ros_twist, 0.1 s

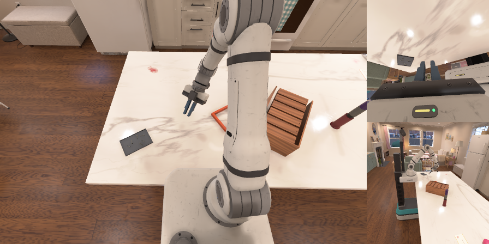R 438 131 134, -49 37 -79, -56 -83 -4, 13. Base. Head 0 58. Camera -7 150 759, 53 0 -85, 0 -100 0

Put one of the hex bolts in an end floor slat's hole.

twist: {linear: {x: -0.057, y: 0.208, z: -0.065}, angular: {x: 0.12, y: 0.23, z: -0.65}}
gripper: {position: 0.013}
cmd_vel: {linear: {x: 0.000, y: 0.000}, angular: {z: 0.00}}
head: {pan: 0.00, tilt: 0.00}
